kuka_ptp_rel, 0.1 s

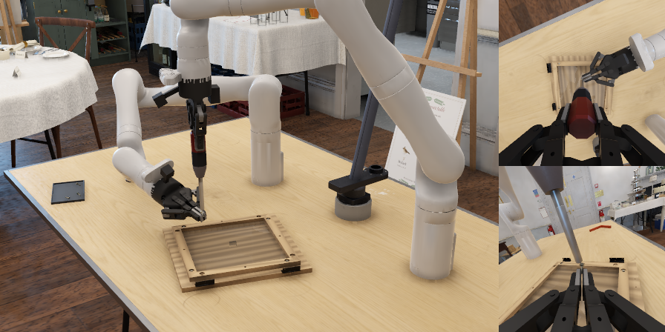R joints -43 91 -62 104 -17 37 110, 455 -66 107, -12 98 -13, 96 8 -27, 2. L joints 40 34 -7 59 4 87 -26, 455 -45 309, 0 1 -100, -34 -94 -1, 32. Camera 1166 1222 821, -52 -77 -37, -83 56 -2

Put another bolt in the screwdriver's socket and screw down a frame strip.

R: PTP_REL {A1 -0.07, A2 -0.16, A3 -0.10, A4 0.18, A5 -0.06, A6 -0.06, A7 -0.09}
R: GRIP(0.0)
L: GRIP(22.3)
